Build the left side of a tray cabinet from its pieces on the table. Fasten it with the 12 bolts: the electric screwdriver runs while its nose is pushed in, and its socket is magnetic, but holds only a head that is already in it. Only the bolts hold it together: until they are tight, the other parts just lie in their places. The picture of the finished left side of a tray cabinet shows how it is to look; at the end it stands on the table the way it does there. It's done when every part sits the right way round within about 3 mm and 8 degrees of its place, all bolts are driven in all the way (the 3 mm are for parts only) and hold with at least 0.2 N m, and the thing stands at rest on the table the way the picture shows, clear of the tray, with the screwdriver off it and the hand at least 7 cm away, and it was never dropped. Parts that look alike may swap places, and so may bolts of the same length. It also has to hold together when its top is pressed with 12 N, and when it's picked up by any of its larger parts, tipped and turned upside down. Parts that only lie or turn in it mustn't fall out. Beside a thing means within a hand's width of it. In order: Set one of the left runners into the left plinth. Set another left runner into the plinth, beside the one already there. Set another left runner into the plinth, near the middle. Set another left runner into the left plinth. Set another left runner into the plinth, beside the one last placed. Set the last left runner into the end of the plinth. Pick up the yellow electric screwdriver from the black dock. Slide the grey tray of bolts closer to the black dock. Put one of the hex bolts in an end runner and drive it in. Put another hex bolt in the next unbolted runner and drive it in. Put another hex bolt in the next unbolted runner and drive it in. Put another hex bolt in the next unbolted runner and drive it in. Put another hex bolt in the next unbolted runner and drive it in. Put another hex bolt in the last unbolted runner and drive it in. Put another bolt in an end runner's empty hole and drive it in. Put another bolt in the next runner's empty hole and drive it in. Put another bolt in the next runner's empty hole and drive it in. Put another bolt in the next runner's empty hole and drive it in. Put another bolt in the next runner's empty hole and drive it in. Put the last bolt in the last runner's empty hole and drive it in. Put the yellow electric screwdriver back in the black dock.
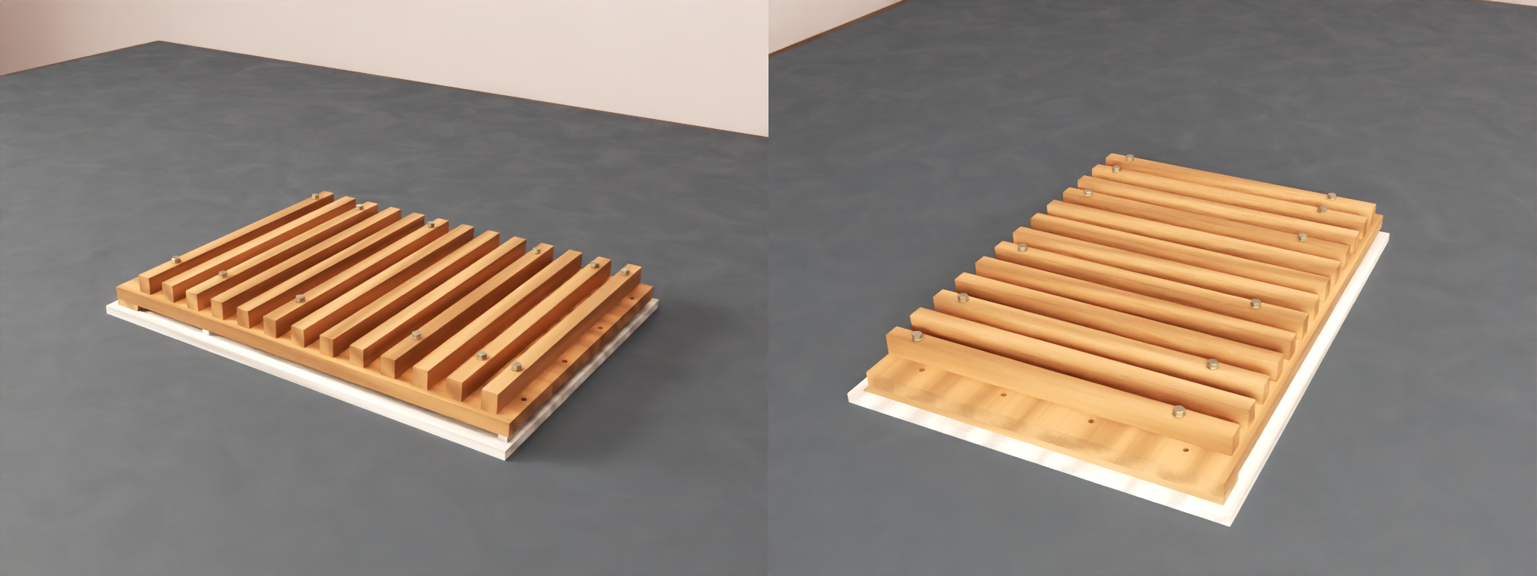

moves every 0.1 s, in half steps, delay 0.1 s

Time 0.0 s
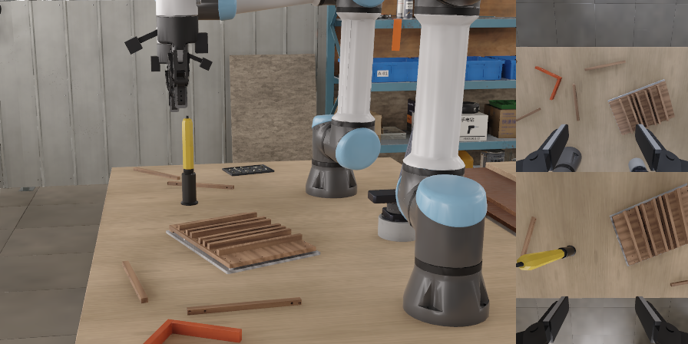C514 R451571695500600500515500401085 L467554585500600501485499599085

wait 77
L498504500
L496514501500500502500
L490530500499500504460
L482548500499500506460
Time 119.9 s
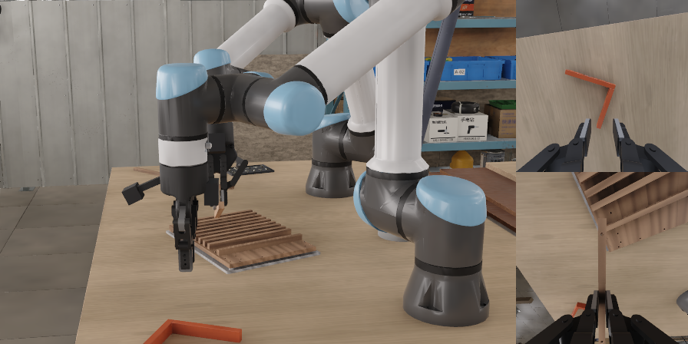C514 R484605599505594466600496505008 L475608523500600501500499600031

R537526564526562487500
R535526564524564487500
R535526564524566489500
R537528566525564493500
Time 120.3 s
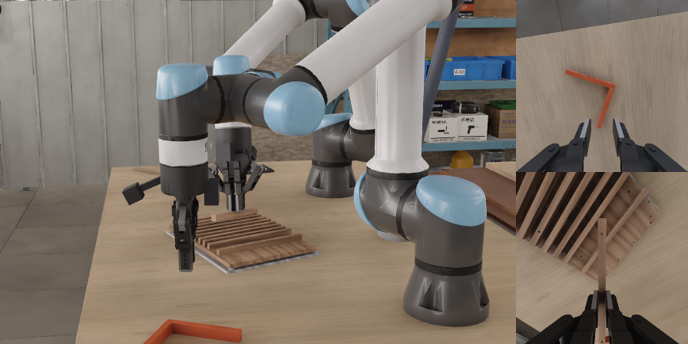C514 R492611613503598481590489457008 L475608523500600501500499600031

R537528564524562495500
R532530557520556498500
R528534548518548499500
R518534531512532500500
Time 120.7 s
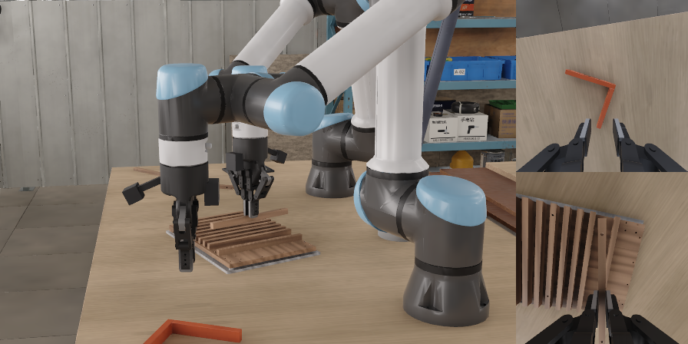C514 R500618626501600495561496421008 L475608523500600501500499600031

R512530518508520500500
R506524509
R501516504
R500508500500500500500
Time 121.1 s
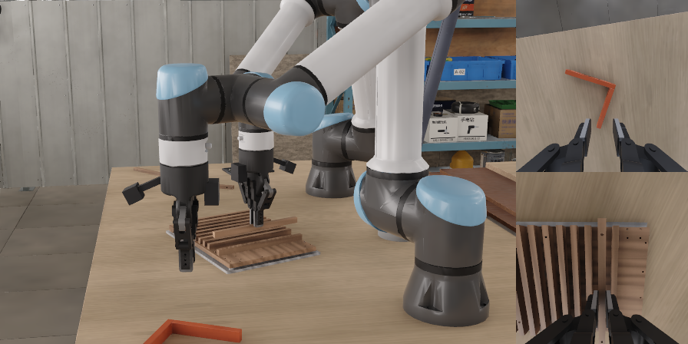C514 R502624630500600501551500414008 L475608523500600501500499600031

hold
hold
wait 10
R498504500
R498510500500502500500
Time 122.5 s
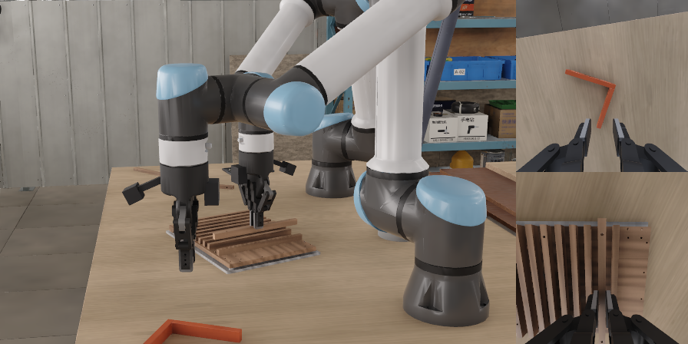C514 R502624629500600501551500414008 L475608523500600501500499600031

R498512500
R498512500
R498512500
R498512502
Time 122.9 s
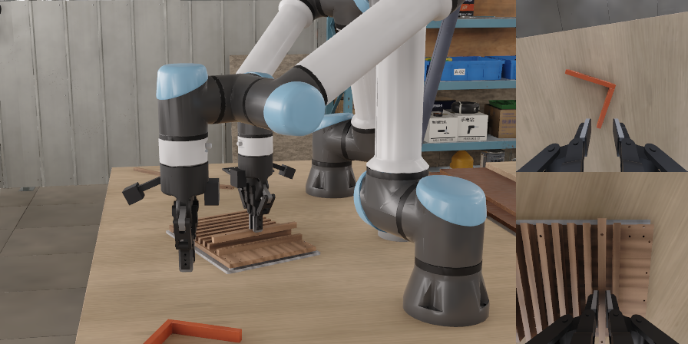C514 R502627630501600501550500413008 L475608523500600501500499600031

R500510502
R500510500
R500508498
R500508500
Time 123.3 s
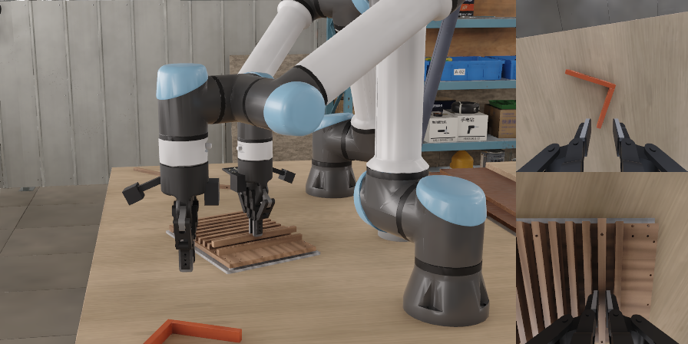C514 R502629630501600501550500413008 L475608523500600501500499600031

R500508500
hold
hold
hold
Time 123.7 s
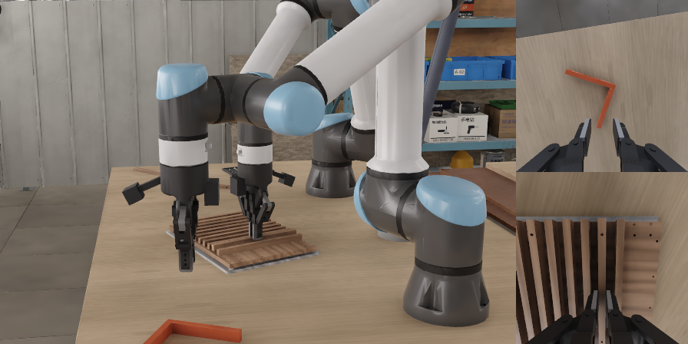C514 R501631630501600501550500413008 L475608523500600501500499600031

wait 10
R500500498502500502500
hold
hold
hold
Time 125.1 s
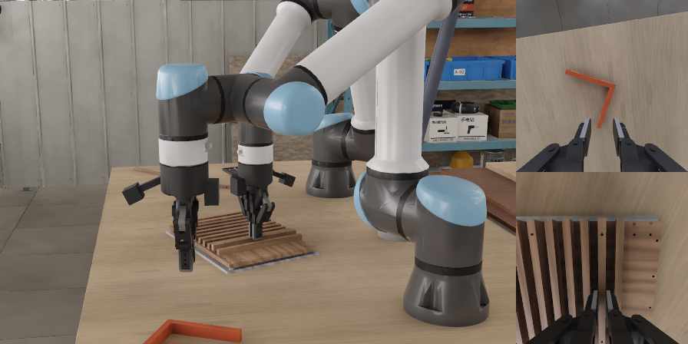C514 R501631629500600502550502413008 L475608523500600501500499600031

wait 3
R502500500
R502500502498500498500
R502500502497500496500
hold
hold
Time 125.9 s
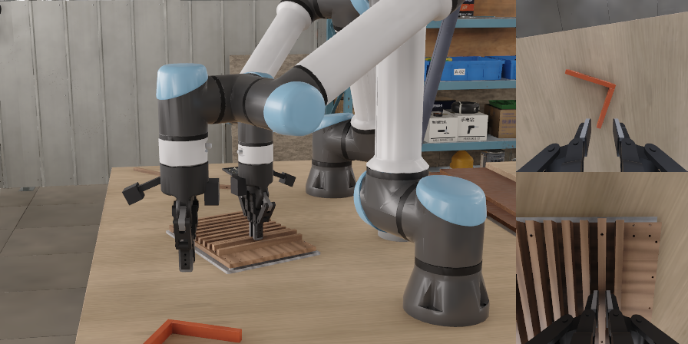C514 R502631630501600500550500413008 L475608523500600501500499600031

hold
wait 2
R500500500500500502500
R500500498503500506500
hold
